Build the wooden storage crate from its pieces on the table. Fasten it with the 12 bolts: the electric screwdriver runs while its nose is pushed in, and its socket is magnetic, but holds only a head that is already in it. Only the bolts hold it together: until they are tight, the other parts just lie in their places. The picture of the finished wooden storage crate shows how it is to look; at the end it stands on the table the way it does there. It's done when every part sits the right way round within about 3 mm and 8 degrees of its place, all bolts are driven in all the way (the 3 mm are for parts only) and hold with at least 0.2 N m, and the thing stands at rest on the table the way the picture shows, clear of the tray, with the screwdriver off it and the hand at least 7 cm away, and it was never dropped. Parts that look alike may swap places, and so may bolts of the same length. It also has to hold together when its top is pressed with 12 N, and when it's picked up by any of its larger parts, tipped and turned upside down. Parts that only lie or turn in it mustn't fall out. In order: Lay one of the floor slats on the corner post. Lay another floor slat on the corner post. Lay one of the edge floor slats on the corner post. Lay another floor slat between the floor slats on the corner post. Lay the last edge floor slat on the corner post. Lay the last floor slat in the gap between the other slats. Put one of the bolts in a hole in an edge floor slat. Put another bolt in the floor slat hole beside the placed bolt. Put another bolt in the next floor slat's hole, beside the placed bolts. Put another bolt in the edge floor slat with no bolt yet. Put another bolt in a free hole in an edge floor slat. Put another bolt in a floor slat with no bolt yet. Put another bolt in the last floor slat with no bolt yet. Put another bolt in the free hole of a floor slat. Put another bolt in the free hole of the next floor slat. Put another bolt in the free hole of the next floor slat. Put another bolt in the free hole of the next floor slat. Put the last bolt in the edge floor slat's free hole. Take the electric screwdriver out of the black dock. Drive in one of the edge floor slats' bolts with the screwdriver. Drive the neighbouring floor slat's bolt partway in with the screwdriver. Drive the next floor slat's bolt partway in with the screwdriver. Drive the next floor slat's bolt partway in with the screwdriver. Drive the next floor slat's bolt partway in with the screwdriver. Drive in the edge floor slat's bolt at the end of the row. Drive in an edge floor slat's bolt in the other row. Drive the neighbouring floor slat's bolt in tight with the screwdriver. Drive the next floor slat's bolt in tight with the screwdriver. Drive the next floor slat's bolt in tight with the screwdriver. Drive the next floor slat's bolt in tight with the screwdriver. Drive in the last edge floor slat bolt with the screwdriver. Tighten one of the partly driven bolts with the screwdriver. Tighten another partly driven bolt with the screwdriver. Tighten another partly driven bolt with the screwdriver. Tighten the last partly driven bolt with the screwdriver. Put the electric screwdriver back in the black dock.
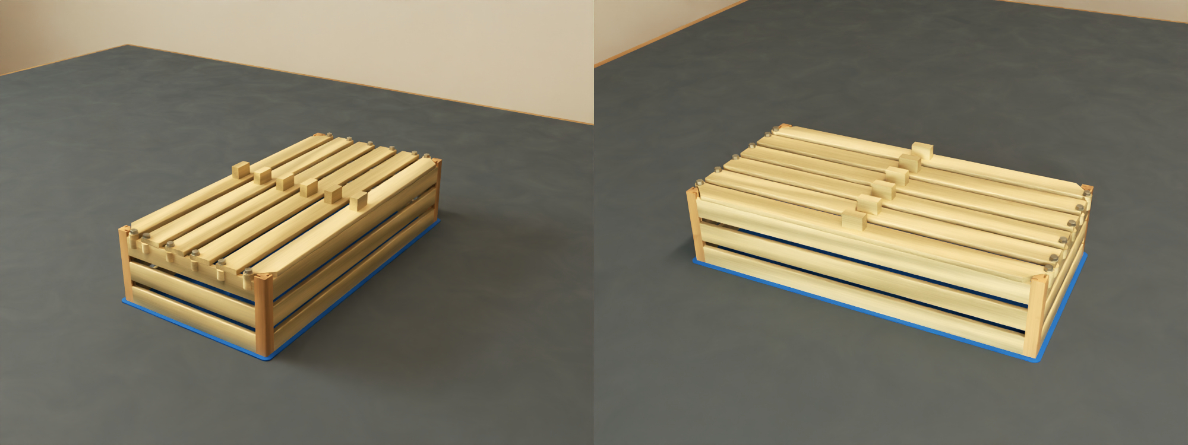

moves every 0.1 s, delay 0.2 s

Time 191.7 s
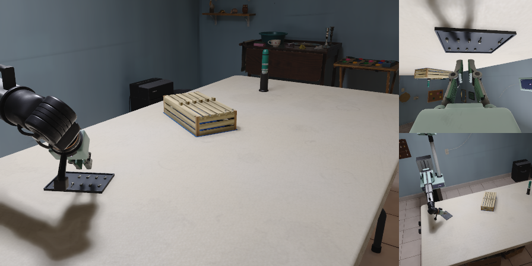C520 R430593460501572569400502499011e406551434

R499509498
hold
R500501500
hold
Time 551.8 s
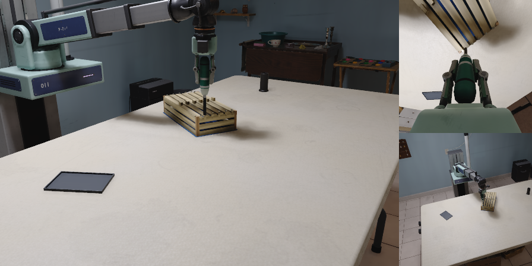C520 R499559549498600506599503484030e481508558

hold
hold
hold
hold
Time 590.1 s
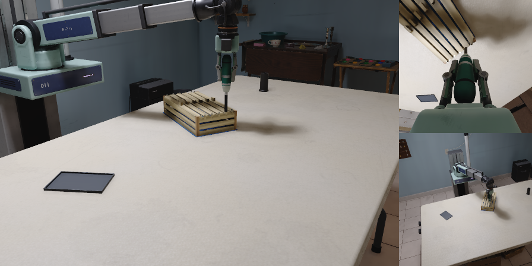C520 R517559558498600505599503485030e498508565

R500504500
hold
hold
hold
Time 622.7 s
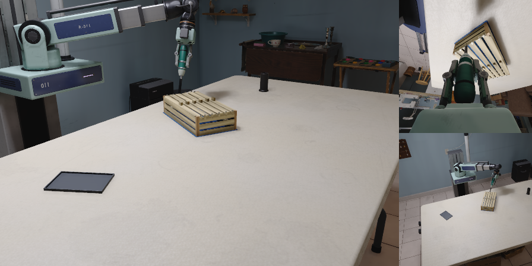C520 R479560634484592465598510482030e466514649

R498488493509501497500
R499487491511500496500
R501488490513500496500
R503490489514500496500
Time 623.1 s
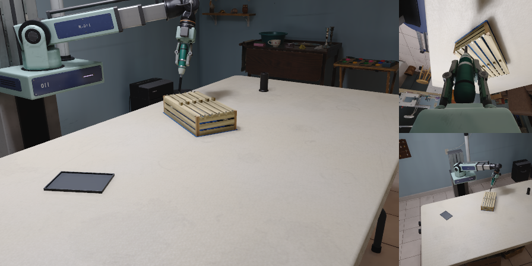C520 R479558632486595472598509482030e464510645

R504493489515500495500
R505496488515500495500
R505497490514500495500
R504499491512500496500
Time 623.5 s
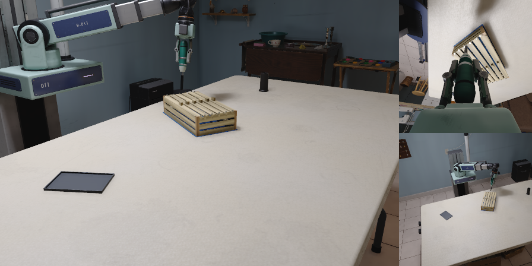C520 R480555628491599488598507484030e462506634

R503500492509500497500
R502501494507500497500
R501502496505500498500
R500503498
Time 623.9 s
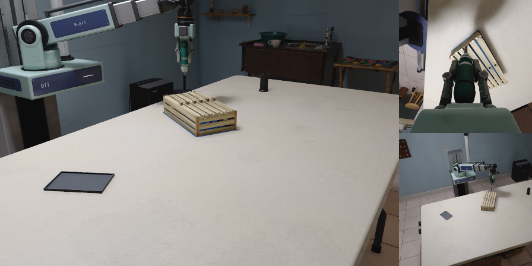C520 R481555625496600501599505484030e461506626

R500504499
R500503500
hold
R500500500
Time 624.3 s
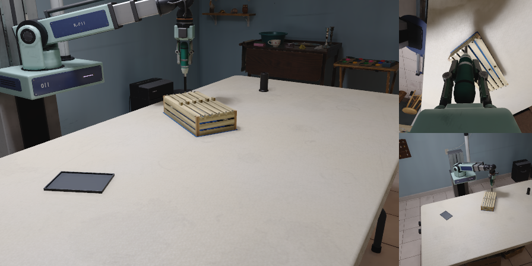C520 R481557625496600503599504485030e461507624

R500500500
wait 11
R500500500
R500502500
R499504499
R499505499
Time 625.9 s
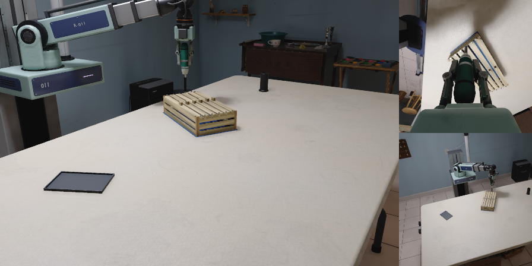C520 R481558625496600503599504485030e461507624

R500506499
R500506499
R500506499
R499506500
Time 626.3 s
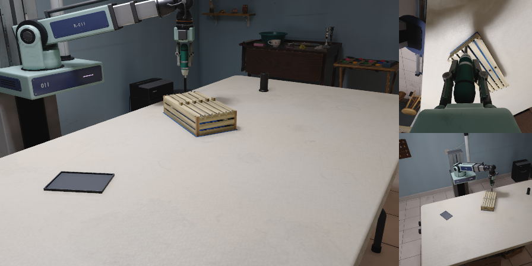C520 R481559624497600503599503484030e461508624

R500506501
hold
R500505500
hold
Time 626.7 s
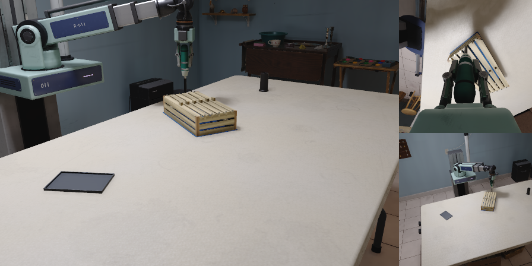C520 R481559624497600504599504485030e461509624

hold
hold
hold
hold
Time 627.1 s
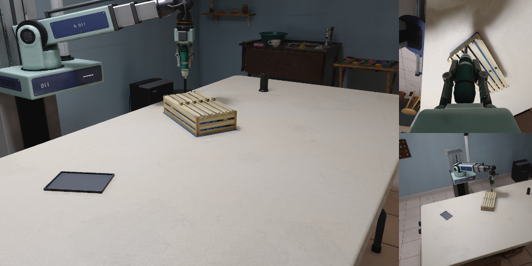C520 R481559624497600503599504485030e461509624

hold
hold
hold
hold
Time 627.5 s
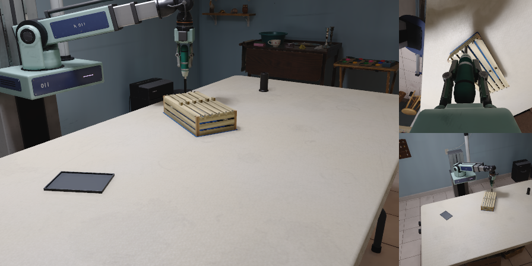C520 R481559624497600503599504485030e461509624

hold
hold
hold
hold
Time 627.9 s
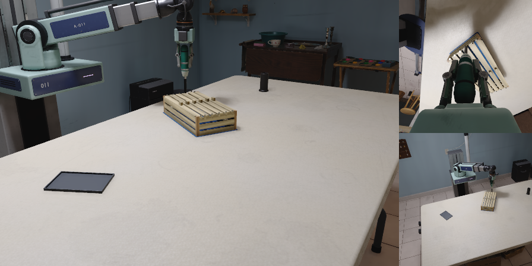C520 R481560624497600503599504485030e461509624

hold
hold
hold
hold
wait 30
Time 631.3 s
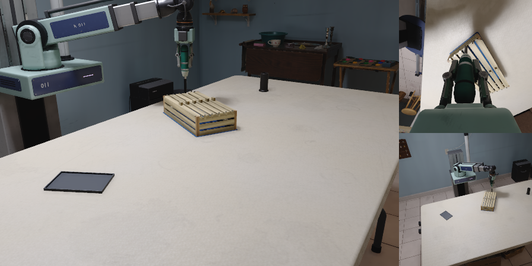C520 R481559624497600503599504485030e461509624

hold
hold
hold
R500503505495500500500
R500501513487500501500
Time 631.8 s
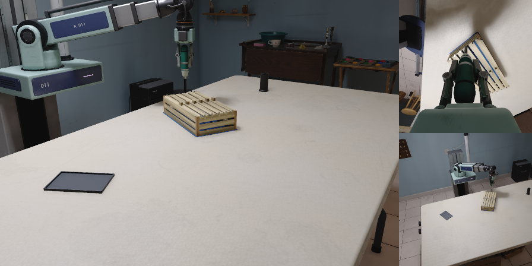C520 R481559624497600503599504485030e461509624

R501501521480500501500
R501502524477501502500
R502504525477501502500
R502506525477500502500
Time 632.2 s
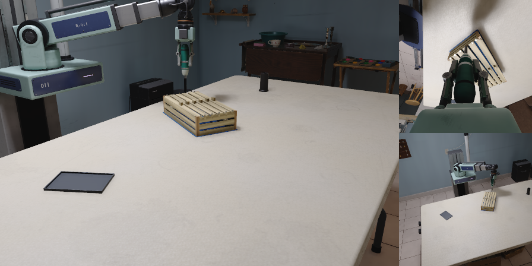C520 R481559631495599484599502484030e462510638

R501505521481500501500
R500502513489500501500
R499496503499500500500
R499490494507500500500
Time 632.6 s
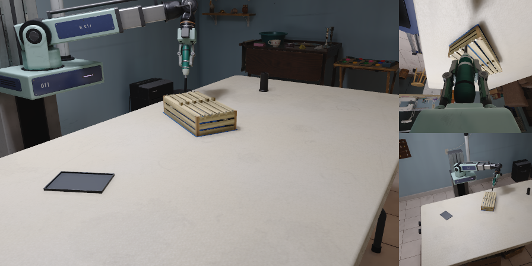C520 R482561638493592461599500483030e464514654

R500487490511500499500
R503487489512500499500
R506489489513500499500
R508492488515500499500
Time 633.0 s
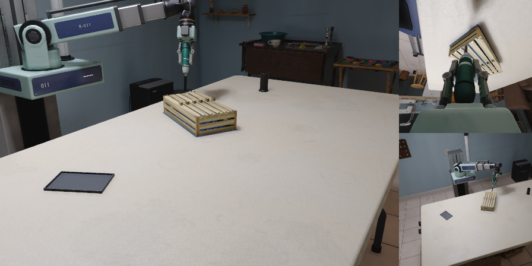C520 R482557635494595471599501483030e463510648

R509495488516500499500
R509496488516500499500
R509497489514500499500
R508498490512500499500
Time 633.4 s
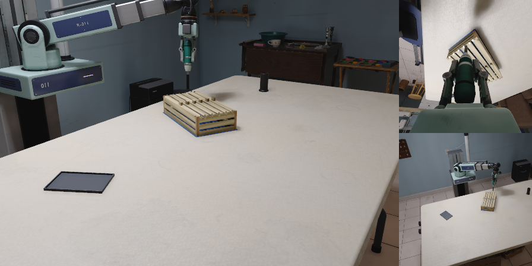C520 R485555631495599488599503484030e465506636

R506500492509500500500
R503501495506500500500
R502503497504500500500
R500503498
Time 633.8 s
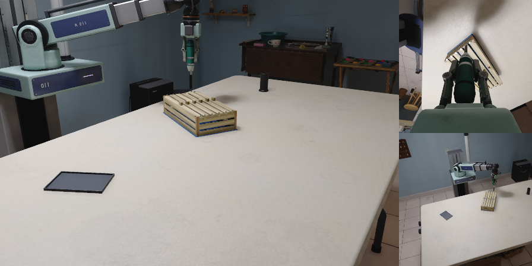C520 R487555628496600500599504484030e467505628

R500503499
R500502500
R500502501
hold
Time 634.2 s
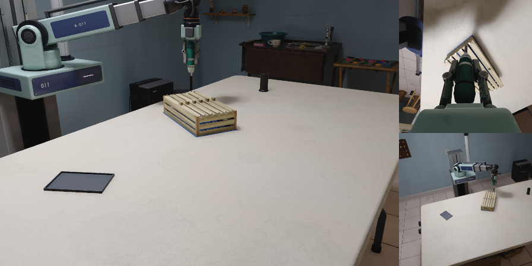C520 R487557627496600502599504484030e467506627

hold
R500500500
hold
hold
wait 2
